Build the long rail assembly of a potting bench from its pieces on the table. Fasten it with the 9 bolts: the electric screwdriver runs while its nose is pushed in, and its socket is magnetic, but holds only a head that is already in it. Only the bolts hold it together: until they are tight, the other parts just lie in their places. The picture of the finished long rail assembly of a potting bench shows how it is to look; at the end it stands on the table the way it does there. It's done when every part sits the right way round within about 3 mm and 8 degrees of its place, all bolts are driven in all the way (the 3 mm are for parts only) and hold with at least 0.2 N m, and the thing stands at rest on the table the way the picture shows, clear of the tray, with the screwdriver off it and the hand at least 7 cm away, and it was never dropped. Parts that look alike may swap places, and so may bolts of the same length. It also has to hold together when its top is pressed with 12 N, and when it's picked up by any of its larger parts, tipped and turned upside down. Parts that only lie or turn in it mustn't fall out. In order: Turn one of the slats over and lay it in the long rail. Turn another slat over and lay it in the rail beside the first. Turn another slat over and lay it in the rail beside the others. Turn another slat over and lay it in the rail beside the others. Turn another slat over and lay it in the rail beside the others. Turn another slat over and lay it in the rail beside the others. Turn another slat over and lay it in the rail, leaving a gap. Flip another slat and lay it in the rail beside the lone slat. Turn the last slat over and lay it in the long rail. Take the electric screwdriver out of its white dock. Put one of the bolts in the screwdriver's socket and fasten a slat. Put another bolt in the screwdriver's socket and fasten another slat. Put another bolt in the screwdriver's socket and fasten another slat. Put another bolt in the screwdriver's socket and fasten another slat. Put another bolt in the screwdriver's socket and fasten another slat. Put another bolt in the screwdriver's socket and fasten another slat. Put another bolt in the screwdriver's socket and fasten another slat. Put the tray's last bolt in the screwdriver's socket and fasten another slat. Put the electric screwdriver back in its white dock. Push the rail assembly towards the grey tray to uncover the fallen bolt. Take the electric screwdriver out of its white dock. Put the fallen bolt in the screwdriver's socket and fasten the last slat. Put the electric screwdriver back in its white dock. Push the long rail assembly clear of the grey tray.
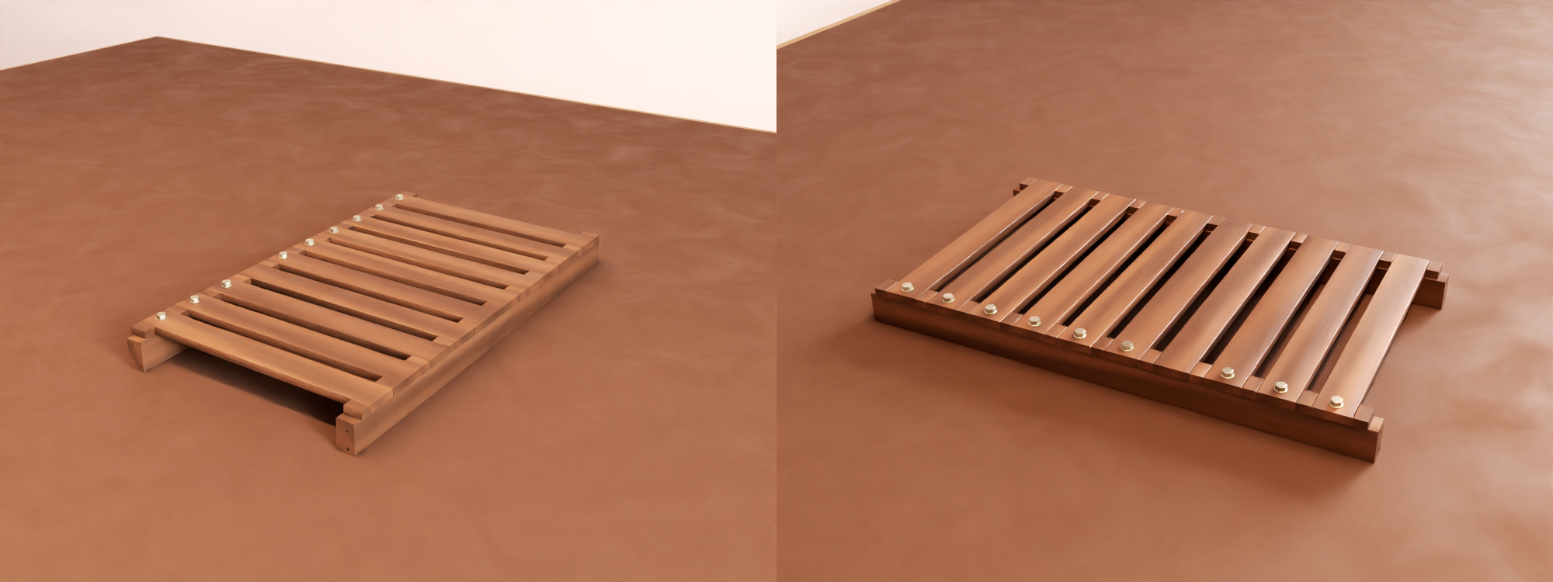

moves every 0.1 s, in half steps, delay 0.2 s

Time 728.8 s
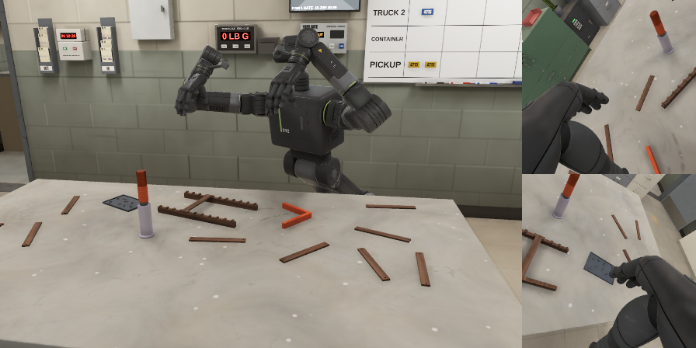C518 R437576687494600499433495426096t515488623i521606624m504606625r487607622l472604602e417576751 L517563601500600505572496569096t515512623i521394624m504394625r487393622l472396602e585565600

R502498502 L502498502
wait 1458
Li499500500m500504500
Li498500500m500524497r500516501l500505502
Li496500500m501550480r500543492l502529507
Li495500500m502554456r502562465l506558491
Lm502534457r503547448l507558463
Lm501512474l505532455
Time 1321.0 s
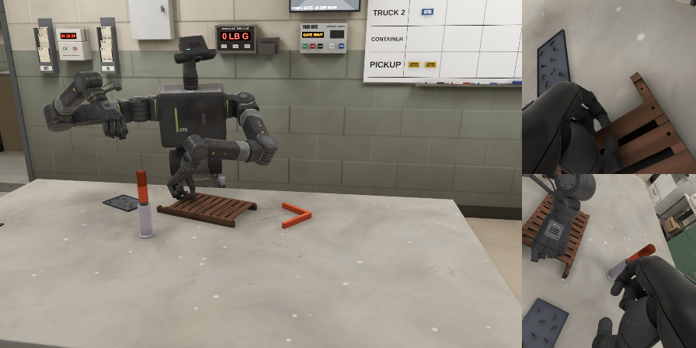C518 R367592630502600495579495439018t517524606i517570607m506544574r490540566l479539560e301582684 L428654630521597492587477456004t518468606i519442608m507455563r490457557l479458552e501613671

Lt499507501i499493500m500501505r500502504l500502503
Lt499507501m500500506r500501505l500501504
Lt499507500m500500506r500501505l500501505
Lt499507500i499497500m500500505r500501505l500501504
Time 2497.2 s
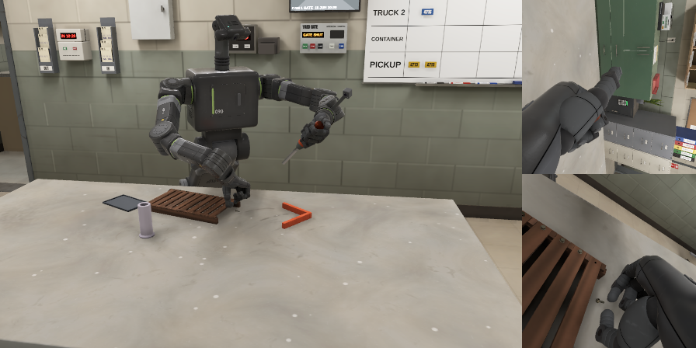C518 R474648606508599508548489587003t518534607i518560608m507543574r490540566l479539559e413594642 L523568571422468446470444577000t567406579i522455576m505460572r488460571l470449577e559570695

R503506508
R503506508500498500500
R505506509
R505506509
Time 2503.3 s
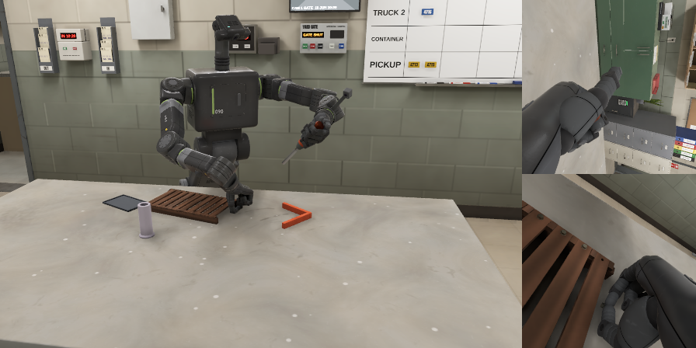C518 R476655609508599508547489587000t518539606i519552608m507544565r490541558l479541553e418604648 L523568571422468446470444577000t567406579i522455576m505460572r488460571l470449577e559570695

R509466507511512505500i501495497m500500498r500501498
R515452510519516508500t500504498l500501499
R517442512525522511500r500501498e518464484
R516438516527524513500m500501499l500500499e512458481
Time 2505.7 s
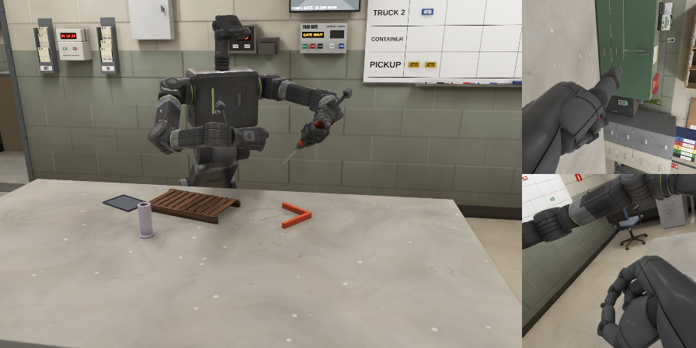C518 R489596629520545587598483487000t518539606i520551608m507545563r490543556l478542551e412593642 L523568571422468446470444577000t567406579i522455576m505461571r488461571l471451576e559570695

R509510495529524511500
R509518491527524511500
R509526489527524511500
R509532489527524513500 Lm500499495
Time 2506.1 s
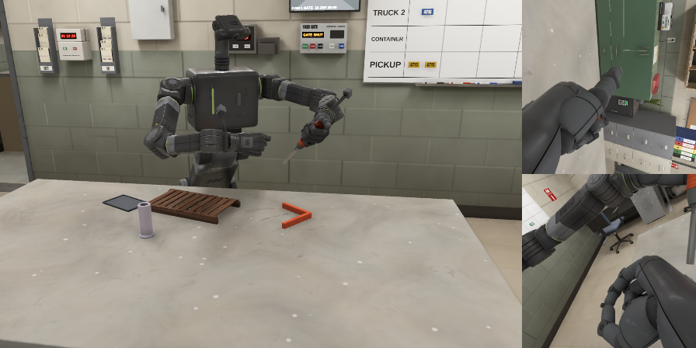C518 R492597629532530590595496468000t518539606i520551608m507545563r490543556l478542551e408598644 L523568571422468446470444577000t567406579i522455576m505461571r488462570l471451576e559570695

R508536487527524513500
R508536487527524511500t501504498
R505538489527524511500 Ll500501499
R505536489527524513500
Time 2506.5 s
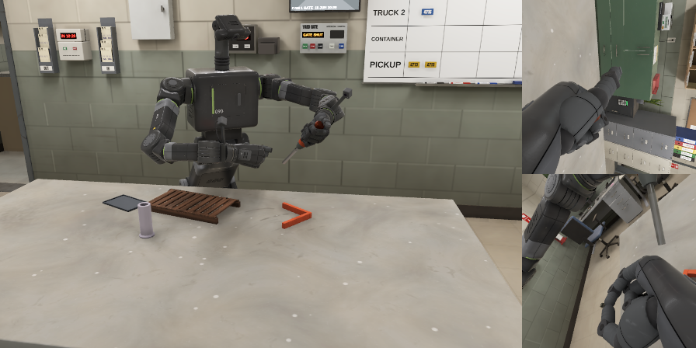C518 R494602627545516588587512453000t518539606i520551608m507545563r490543556l478542551e404603646 L523568571422468446470444577000t567406579i522455576m505461571r488462570l471451576e559570695

R505534489527524513500
R507534489527524511500 Li500500496
R509536491527524511500 Ll500501498
R509536491527524513500
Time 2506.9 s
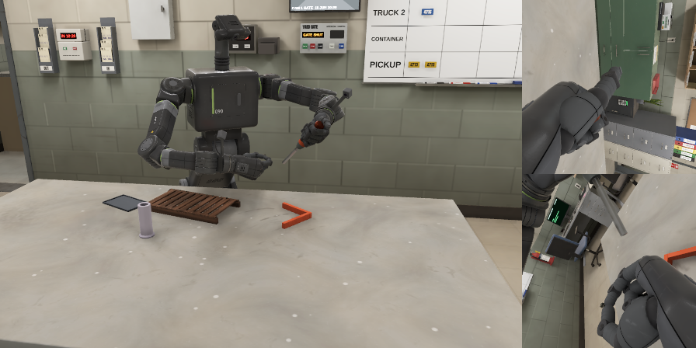C518 R497609625559504581576530443000t518539606i520551608m507545563r490543556l478542551e400608649 L523568571422468446470444577000t567406579i522455576m505461571r488462570l471451576e559570695

R509536491527524513500
R507536491527526511500 Lm500499495
R507536491527524511500
R507534491527524513500
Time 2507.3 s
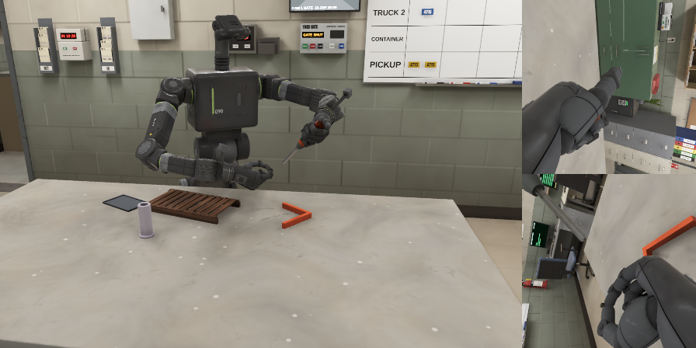C518 R500615623572494569562548439000t518539606i520551608m507545563r490543556l478542551e397612652 L523568571422468446470444577000t567406579i522455576m505461571r488462570l471451575e559570695

R509530491525522511500
R507522493519518508500
R502514496513512506500
hold
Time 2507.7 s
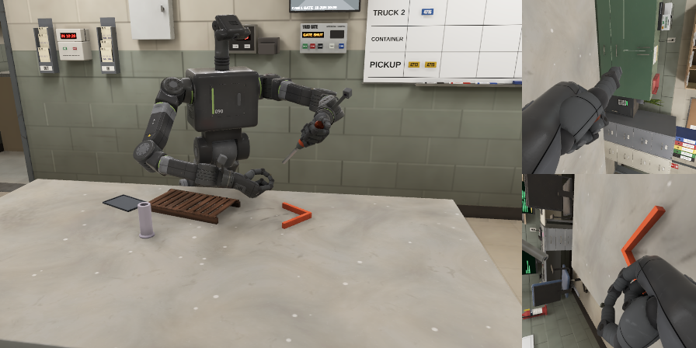C518 R503621621583489555548564440000t518539606i520551608m507545563r490543556l478542551e394614655 L523568571422468446470444577000t567406579i522455576m505461571r488462570l471451575e559570695

R500500502
hold
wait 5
Ri500496497
hold
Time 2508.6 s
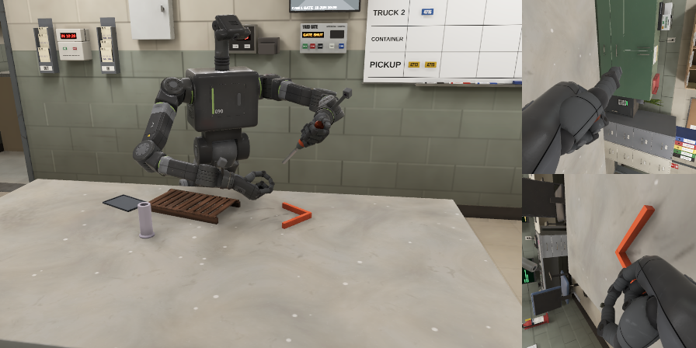C518 R503622620585489551544567441000t518539606i520551608m507545563r490543556l478542551e393614655 L523568571422468446470444577000t567406579i522455576m505461571r488462570l471451575e559570695

hold
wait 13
Rt500504498
hold
hold
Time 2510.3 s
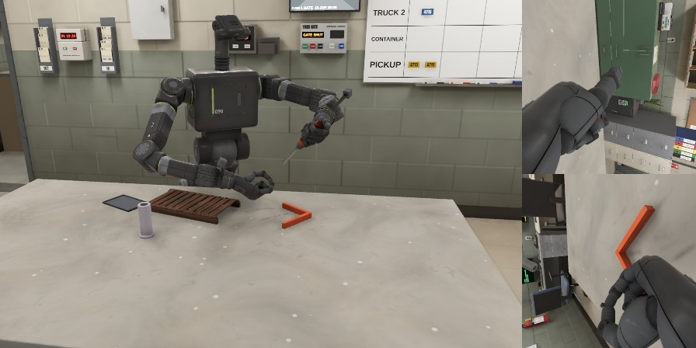C518 R503622620585489551544567441000t518539606i519551608m507545563r490543556l478542551e393614655 L523568571422468446470444577000t567406579i522455576m505461571r488462570l471451575e559570695

hold
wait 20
L493502507502500498500
R498496502498502502500 L482512512503500494500
R498496502498504504500 L472524519503502490500
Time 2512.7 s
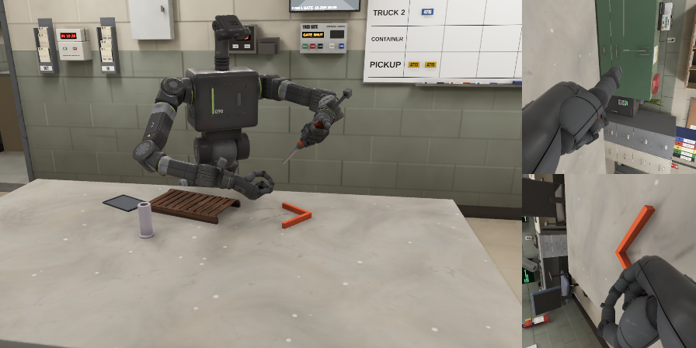C518 R503622620585489551544567441000t518539606i519551608m507545563r490543556l478542551e393614655 L523568571422468446470444577000t567406579i522455576m505461571r488462570l471451575e559570695

R498496502498504504500 L463532524505502489500
R500498502495504505500 L459536527507502489500
R500498504495506505500 L458538529506502487500
R500496504496506504500 L465536526506502487500
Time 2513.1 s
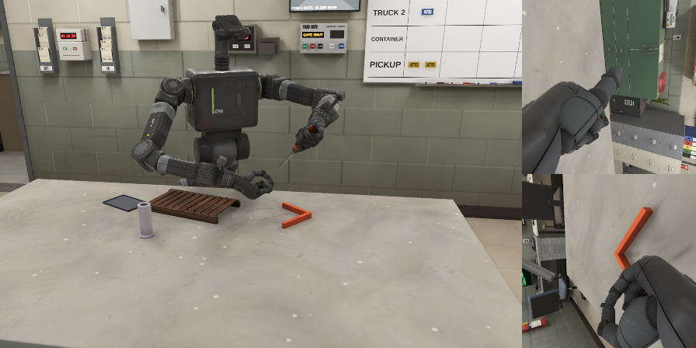C518 R503622620586491549542567439000t518539606i519551608m507545563r490543556l478542551e392613654 L518574574420474446467444576000t567406579i522455576m505461571r488462570l471451575e562569697

R500496502498504502500 L472526519505502491500m500499495
L484514512
R498498502500500502500
hold
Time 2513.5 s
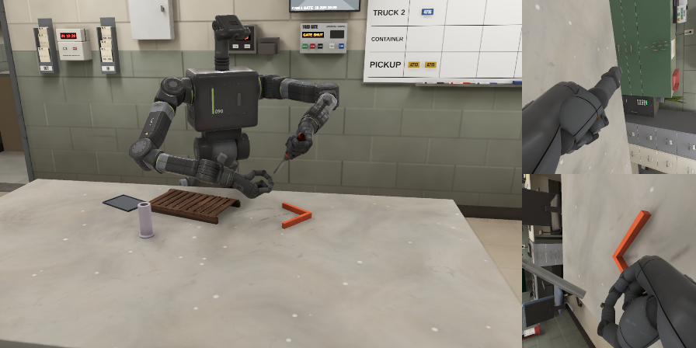C518 R504622620588495547538567436000t518539606i519551608m507545563r490543556l478542551e390612654 L511582579417482446464444574000t567406579i522455576m505461571r488462570l471451575e564565698

hold
Lr500500496
Li500500496
hold
hold
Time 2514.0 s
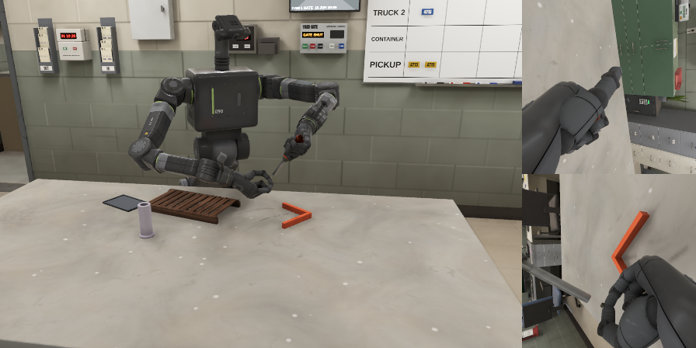C518 R504622620588495547537567436000t518539606i519551608m507545563r490543556l478542551e390611654 L510583579417483447464443574000t567406579i522456576m505461570r488462570l471451575e564565698

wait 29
Rt500505497
hold
hold
Rt500504498
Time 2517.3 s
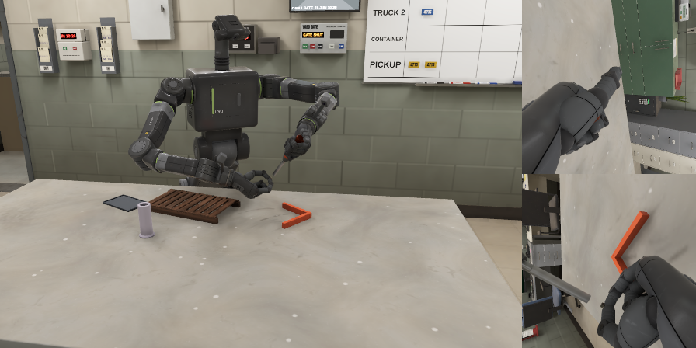C518 R503623620588495547537567436000t518539606i519551608m507545563r490543556l478542551e390611654 L510583579417483447464443574000t567406579i522456576m505461570r488462569l471452575e564565698

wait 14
R502496502
R504494500500502496500
R506492499501504492500
R506492499503504492500
R506490499503504492500
